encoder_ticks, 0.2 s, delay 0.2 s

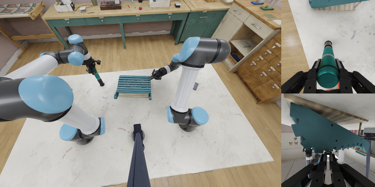R joints -13 32 106 58 35 7, 492 -180 110, -36 93 -11, -93 -37 -3, 6. L joints -5 1 110 111 90 77, 543 329 206, 0 0 -100, -99 14 0, 39. Camera -94 -7 847, 49 -6 -87, -11 -99 0
1900,2409,3257,2712,2446,2128,6,1989,2059,3303,3314,3072,2920,39

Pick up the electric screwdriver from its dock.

1901,2409,3259,2713,2445,2128,20,1989,2059,3303,3314,3072,2920,29
